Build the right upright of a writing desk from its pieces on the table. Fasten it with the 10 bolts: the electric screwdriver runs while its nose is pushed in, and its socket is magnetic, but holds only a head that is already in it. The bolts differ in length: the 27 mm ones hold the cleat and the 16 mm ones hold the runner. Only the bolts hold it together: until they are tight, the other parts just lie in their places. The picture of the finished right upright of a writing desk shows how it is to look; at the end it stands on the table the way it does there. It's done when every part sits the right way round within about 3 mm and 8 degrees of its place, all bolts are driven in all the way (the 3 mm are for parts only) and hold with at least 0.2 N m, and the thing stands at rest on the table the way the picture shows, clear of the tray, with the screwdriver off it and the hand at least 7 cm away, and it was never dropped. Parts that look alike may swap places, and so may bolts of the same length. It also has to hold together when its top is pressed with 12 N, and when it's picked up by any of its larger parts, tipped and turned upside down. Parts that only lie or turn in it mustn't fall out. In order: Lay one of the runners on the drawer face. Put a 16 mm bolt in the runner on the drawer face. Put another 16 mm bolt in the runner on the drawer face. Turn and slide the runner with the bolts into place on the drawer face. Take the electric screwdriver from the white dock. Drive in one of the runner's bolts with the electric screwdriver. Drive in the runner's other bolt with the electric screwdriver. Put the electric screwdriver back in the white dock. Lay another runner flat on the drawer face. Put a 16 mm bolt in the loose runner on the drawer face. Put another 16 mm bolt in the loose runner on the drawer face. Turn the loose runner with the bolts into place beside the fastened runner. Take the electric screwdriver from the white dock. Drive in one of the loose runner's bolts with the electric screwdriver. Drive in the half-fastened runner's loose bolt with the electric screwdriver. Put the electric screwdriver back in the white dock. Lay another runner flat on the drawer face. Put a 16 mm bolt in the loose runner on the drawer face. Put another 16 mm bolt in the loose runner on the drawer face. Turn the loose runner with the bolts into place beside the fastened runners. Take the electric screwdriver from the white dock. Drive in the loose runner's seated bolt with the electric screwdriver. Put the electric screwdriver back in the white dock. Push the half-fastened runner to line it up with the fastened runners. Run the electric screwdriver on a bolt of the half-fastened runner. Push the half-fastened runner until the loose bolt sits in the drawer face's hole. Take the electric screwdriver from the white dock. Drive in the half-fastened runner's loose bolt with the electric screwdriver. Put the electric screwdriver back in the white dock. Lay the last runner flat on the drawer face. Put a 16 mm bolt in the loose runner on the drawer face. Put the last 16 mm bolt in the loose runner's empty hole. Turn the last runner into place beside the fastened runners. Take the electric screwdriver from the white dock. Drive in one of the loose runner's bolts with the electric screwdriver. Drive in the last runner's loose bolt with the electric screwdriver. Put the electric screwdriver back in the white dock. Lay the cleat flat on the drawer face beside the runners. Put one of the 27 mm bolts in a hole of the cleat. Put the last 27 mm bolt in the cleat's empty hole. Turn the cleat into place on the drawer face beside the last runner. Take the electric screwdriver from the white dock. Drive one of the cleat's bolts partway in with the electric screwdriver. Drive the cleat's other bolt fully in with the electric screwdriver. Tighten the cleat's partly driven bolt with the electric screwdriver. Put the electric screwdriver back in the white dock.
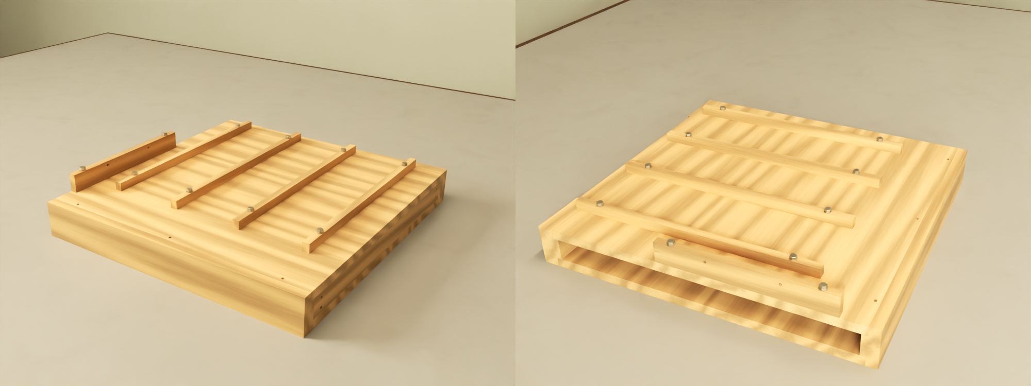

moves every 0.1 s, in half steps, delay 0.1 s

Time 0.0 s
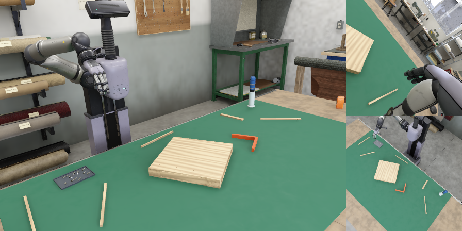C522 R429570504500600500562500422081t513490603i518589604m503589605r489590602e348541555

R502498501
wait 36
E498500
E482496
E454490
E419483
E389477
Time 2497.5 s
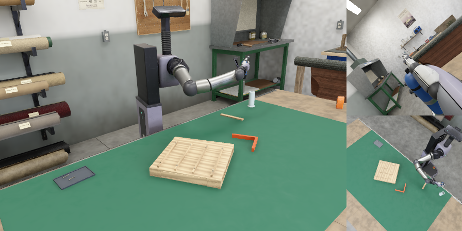C522 R603586684476492597597497523000t556579567i519550580m504544578r490548577e519606618

B437478500
B435477500
B433476500
B432476500
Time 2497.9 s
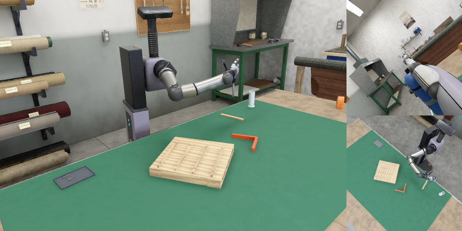C522 R581586664476492597597497523000t556579567i519550580m504544578r490548577e498606598

B433477500
B434477501
B436477501
B439478500
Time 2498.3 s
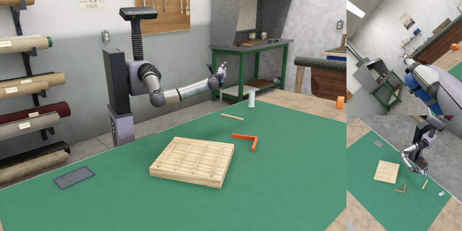C522 R559586643476492597597497524000t556579567i519550580m504544578r490548577e475606577

B443480500
B447482500
B452484500
B458485500
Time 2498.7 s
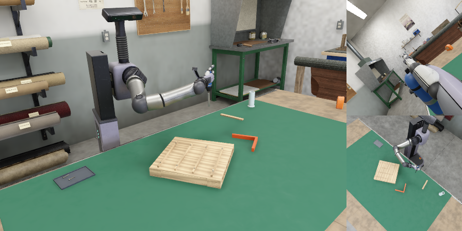C522 R539586624476492597597497524000t556579567i519550580m504544578r490548577e456606558

B464487500
B471489500
B478492500
B485495500
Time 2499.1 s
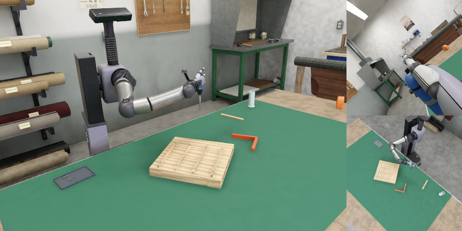C522 R527586612476492597597497524000t556579567i519550580m504544578r490548577e444606546

B492498500
hold
hold
hold
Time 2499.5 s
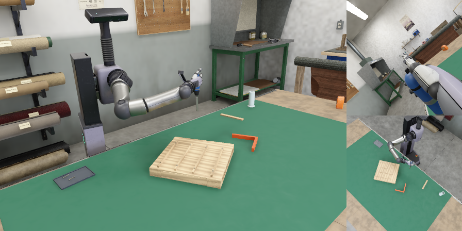C522 R523586609476492597597497524000t556579567i519550580m504544578r490548577e440606543

hold
hold
hold
hold
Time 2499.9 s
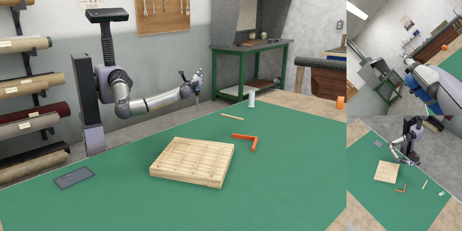C522 R524586610476492597597497524000t556579567i519550580m504544578r490548577e440606543

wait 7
R500498500
R501498483498506499500
R504498457500514500500
R506498423500526500500
R510496392500536500500
